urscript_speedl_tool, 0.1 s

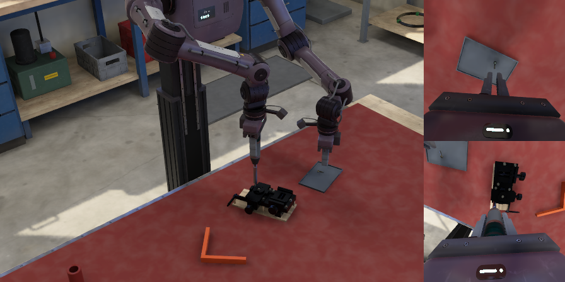R 82 1067 1534, 0 100 0, -31 0 -95, 34. L 326 1207 1645, 0 100 0, 26 0 96, 10. Base. Camera 1263, -3 56 83, 100 5 0

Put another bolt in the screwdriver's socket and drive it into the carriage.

speedl(in_tool([0.004, -0.002, 0.017, 0.00, 0.00, 0.00]), a=5) # right
rq_move(255) # right
speedl(in_tool([0.000, 0.000, 0.000, 0.00, 0.00, 0.00]), a=5) # left
rq_move(232) # left
set_base([0.000, 0.000, 0.00])
